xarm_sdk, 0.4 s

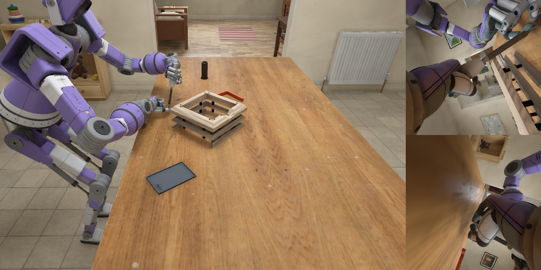R 460 98 15, 79 47 -39, -52 85 -4, 0, tips 17 35 106, 19 56 108, 7 45 63, -10 43 56. L 540 75 174, 70 -71 -10, 68 71 -19, 0, tips 35 -64 102, 20 -38 68, 6 -37 67, -9 -33 63. Base. Camera 605 -1076 638, 2 83 -56, 100 -2 1
right.set_servo_cartesian([460.1, 97.5, 15.1, -173.9, 67.0, -143.0])
right.set_gripper_position(0)
right.move_thumb(17.5, 35.4, 106.4)
right.move_index(19.3, 55.6, 107.8)
right.move_middle(6.6, 44.7, 63.3)
right.move_ring(-10.0, 43.2, 55.7)
left.set_servo_cartesian([539.9, 74.7, 174.0, -118.9, 77.5, -163.5])
left.set_gripper_position(0)
left.move_thumb(34.7, -63.7, 102.4)
left.move_index(20.4, -37.6, 67.9)
left.move_middle(6.1, -36.7, 67.4)
left.move_ring(-9.3, -33.3, 62.6)
base.move(0.0, 0.0, 0.0)

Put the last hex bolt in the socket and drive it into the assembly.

right.set_servo_cartesian([446.3, 81.8, 41.4, -173.4, 65.6, -141.6])
right.set_gripper_position(29)
right.move_thumb(17.5, 32.7, 106.5)
right.move_index(18.4, 59.8, 107.8)
right.move_middle(6.6, 43.4, 73.7)
right.move_ring(-9.9, 40.5, 64.2)
left.set_servo_cartesian([542.1, 76.7, 193.0, -120.1, 77.3, -164.7])
left.move_thumb(33.9, -65.1, 101.6)
left.move_index(20.3, -44.6, 58.9)
left.move_middle(6.4, -45.7, 58.4)
left.move_ring(-10.2, -42.5, 51.7)
